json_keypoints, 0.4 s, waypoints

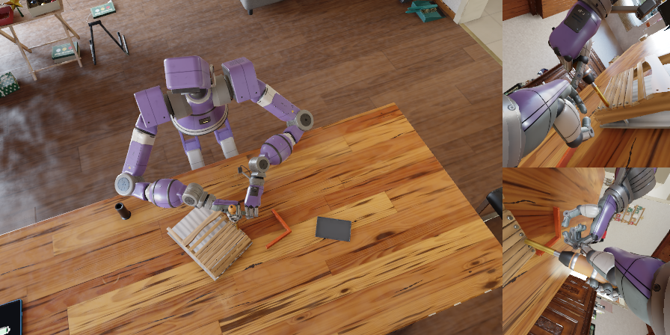R 573 -17 963, 92 16 -37, -19 98 -5, 0, tips 64 97 78, 21 32 75, 5 28 62, -11 27 52. L 499 43 863, 39 -22 -89, -78 44 -45, 2, tips 18 -34 106, 18 -59 107, 7 -43 74, -10 -40 66. Base. Camera 1224 -98 2397, -52 12 -84, 34 94 -7
{"right": {"points": [462.9, -36.8, 1006.7, 574.8, -27.1, 963.3, 571.0, -7.5, 962.3], "thumb": [64.0, 96.7, 78.1], "index": [21.3, 31.5, 75.1], "middle": [5.1, 28.3, 61.9], "ring": [-11.3, 27.5, 52.3]}, "left": {"points": [452.8, 69.3, 969.8, 491.0, 47.4, 857.7, 507.9, 37.7, 867.4], "thumb": [17.7, -34.4, 106.2], "index": [18.3, -59.0, 107.3], "middle": [6.5, -43.4, 73.7], "ring": [-10.0, -40.2, 65.9]}, "base": [0.0, 0.0, 0.000]}

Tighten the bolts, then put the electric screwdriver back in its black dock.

{"right": {"points": [462.2, -35.2, 1003.6, 574.2, -26.6, 960.3, 570.5, -6.9, 959.3], "thumb": [64.4, 95.5, 79.9], "index": [20.9, 31.5, 69.4], "middle": [5.7, 30.2, 59.1], "ring": [-11.5, 29.7, 50.2]}, "left": {"points": [452.1, 67.6, 972.6, 490.5, 45.9, 860.5, 508.0, 35.7, 870.7], "thumb": [17.7, -34.5, 106.2], "index": [18.1, -60.6, 107.4], "middle": [6.5, -43.5, 73.8], "ring": [-10.0, -40.1, 65.4]}, "base": [0.0, 0.1, 0.000]}
